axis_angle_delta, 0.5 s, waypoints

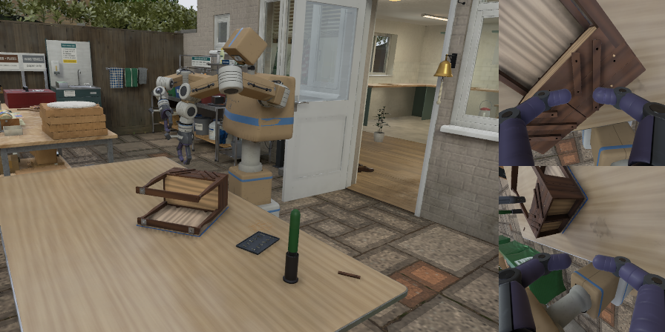R 386 -179 281, 0 71 -70, 0 -70 -71, 23, tips 0 -20 130, 0 20 131. L 426 190 205, 3 -11 -99, 8 -99 11, 23, tips 0 20 130, 0 -19 131. Base. Camera 880 1716 654, -43 -86 -28, -90 44 4

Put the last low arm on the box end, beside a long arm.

right position: 0.0 0.1 0.0; rotation: 0.81 0.38 -0.45 0.1; gripper: 2.3; thumb: 0.0 0.1 0.0; index: 0.0 0.0 0.0
left position: -3.2 -1.3 6.5; rotation: -1.00 0.05 -0.02 33.1; gripper: 2.3; thumb: 0.0 0.0 0.0; index: 0.0 0.1 0.0
base: 0.0 0.0 0.0
